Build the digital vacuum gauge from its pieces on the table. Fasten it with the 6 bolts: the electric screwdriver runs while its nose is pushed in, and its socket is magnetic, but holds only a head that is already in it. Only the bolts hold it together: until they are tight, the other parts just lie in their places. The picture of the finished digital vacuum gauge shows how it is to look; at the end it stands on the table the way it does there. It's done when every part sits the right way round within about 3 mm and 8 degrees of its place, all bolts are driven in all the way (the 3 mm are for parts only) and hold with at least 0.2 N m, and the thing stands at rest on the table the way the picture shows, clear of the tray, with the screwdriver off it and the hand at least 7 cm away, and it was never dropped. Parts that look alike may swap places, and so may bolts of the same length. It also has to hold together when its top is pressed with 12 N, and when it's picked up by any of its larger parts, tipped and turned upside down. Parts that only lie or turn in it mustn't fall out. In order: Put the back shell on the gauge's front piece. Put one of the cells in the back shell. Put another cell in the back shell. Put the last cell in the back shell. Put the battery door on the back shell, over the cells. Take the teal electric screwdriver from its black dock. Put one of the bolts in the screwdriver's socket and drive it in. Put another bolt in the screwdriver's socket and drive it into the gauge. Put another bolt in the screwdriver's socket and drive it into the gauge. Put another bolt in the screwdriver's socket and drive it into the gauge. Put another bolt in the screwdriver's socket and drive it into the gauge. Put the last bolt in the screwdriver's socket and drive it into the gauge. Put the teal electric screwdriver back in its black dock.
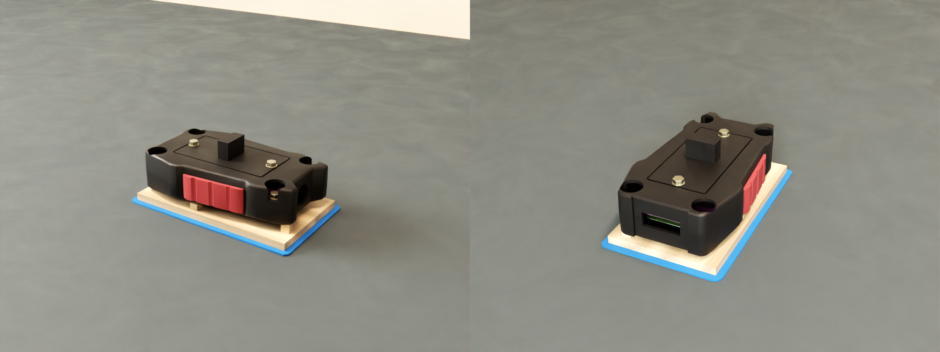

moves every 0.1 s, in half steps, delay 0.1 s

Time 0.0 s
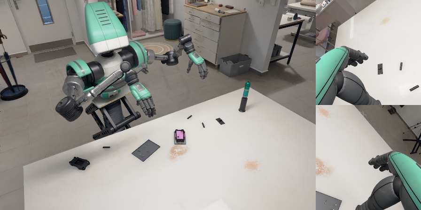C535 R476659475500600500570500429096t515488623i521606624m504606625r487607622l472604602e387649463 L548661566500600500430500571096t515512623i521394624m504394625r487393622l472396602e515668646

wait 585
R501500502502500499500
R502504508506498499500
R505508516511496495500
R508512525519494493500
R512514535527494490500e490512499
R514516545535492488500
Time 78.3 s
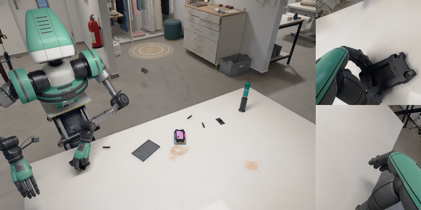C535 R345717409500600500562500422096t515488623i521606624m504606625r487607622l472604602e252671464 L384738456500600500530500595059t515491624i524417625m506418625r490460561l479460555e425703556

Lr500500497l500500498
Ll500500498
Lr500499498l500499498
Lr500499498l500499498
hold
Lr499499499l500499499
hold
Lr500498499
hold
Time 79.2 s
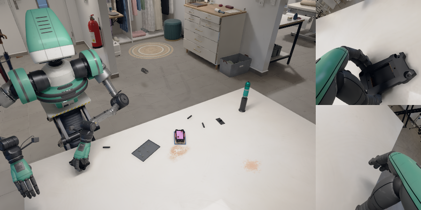C535 R345717409500600500562500422096t515488623i521606624m504606625r487607622l472604602e252671464 L384738456500600500530500595059t515491624i524417625m506418625r490457556l478458551e425703556

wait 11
Lt500479498
hold
hold
Lt501479498
hold
hold
Lt502479498
hold
hold
hold
hold
hold
hold
hold
L499492498
L499474498
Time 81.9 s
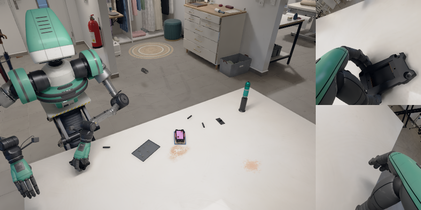C535 R345717409500600500562500422096t515488623i521606624m504606625r487607622l472604602e252671464 L384738456500600500530500595059t515491624i524417625m506418625r490457556l478458551e425703556

L506456501500496500500
L527448514500486500500
L553450526500476500500
L578454535500468500500
L591458538503464501500
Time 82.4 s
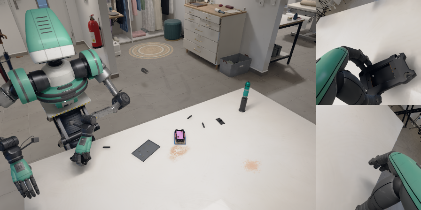C535 R345717409500600500562500422096t515488623i521606624m504606625r487607622l472604602e252671464 L390728459500600499522501598059t515491624i524417625m506418625r490457556l478458551e428702557

L595460540503464501500
L595468540500464500500
L595478540500462500500
L597486539502458499500
L600488540502456499500
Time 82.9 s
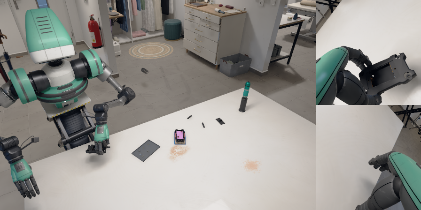C535 R345717409500600500562500422096t515488623i521606624m504606625r487607622l472604602e252671464 L416719470499600499485501599059t515491624i524417625m506418625r490457556l478458551e437699572

L601490539500458500500
L602496540500458500500
L603498542500458500500e519482542
L604498544503458501500
L604496544502460499500
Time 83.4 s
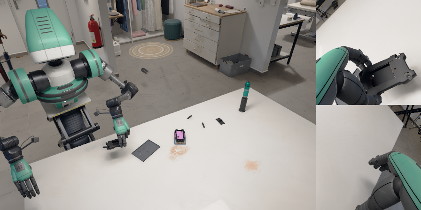C535 R345717409500600500562500422096t515488623i521606624m504606625r487607622l472604602e252671464 L442717480499600499450501586059t515491624i524417625m506418625r490457556l478458551e441696583

L601500541500460500500
L599500543500458500500t502479498
L598500541500458500500
L598500541502460499500
L597500544502460499500
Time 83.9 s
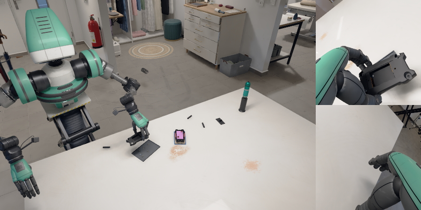C535 R345717409500600500562500422096t515488623i521606624m504606625r487607622l472604602e252671464 L468717491499600499422500562059t515491624i524417625m506418625r490457556l478458551e443693590

L600502544499458498500m500509499
L603508545500458500500
L603514545500460500500i500511500e510488501
L598514541500462500500
L592518540501464497500
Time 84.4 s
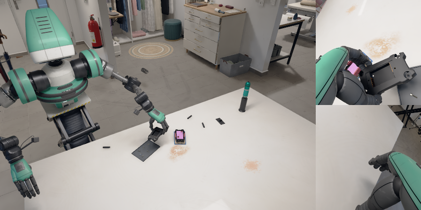C535 R345717409500600500562500422096t515488623i521606624m504606625r487607622l472604602e252671464 L494719503499600498405499531059t515491624i524417626m506418626r490457556l478458551e445690591

L587520538501466497500i499511499
R500500500 L582524539499466498500
L581528537499468498500
L574526532499472498500
L556518522500478500500
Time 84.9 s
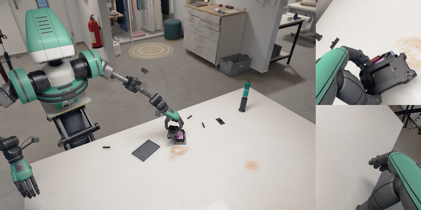C535 R345717409500600500562500422096t515488623i521606624m504606625r487607622l472604602e252672464 L516726513499600498400499501059t515491624i524417626m506418626r490457556l478458551e446690586

L533508512502486499500
L514504503
hold
L500498500499500498500
hold
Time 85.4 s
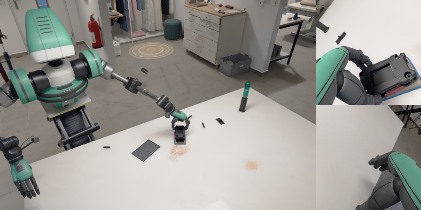C535 R345717409500600500562500422096t515488623i521606624m504606625r487607622l472604602e252672464 L522728515500600498400500492059t515491624i524417626m506418626r490457556l478458551e447689583

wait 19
Lt502479498
hold
hold
hold
hold
hold
hold
hold
hold
hold
hold
hold
hold
hold
L499502506494500499500
L496506509487498498500t501479498
L496508509
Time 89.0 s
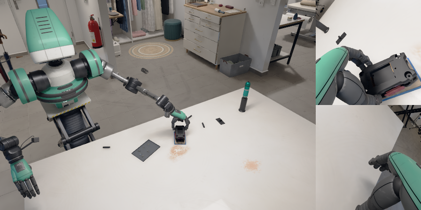C535 R345717409500600500562500422096t515488623i521606624m504606625r487607622l472604602e252672464 L522728516501600495400500492059t516491624i524417626m506418626r490457556l478458551e446690586

L499508506494500499500
L500508500
L500508500
L499504498
hold
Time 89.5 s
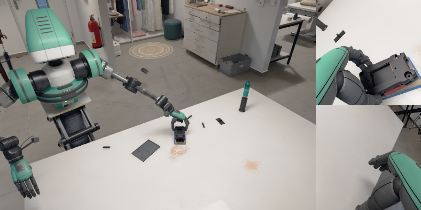C535 R345717409500600500562500422096t515488623i521606624m504606625r487607622l472604602e252672464 L522730516502600492400501492059t515491624i524417626m506418626r490457556l478458551e445691587

L499500498
L499500498
hold
L499498498
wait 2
L499500498
hold
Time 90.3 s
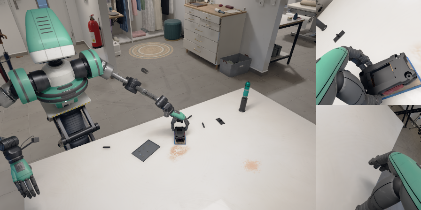C535 R345717409500600500562500422096t515488623i521606624m504606625r487607622l472604602e252672464 L522730516502600492400501492059t515491624i524417626m506418626r490457556l478458551e445691587

L499502498
L500500500
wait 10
L500500500
hold
hold
hold
